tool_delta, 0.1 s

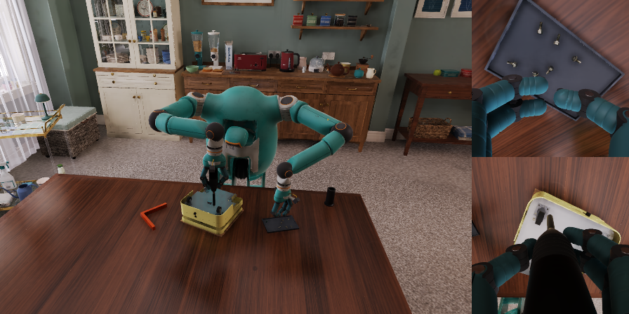R -83 679 1075, -4 100 2, -100 -4 1, 22, tips 0 -20 146, 12 20 146, -12 19 147. L 209 876 1132, -1 100 0, -72 -1 -69, 5, tips 0 12 129, 12 -10 131, -12 -11 130. Base. Camera 922, 0 46 89, 100 -1 0

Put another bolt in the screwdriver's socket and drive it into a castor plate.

R501499515500500500485t500531485i500474488m500474489 L500500500500500500499t500500500i500500500m500500500 B500500500
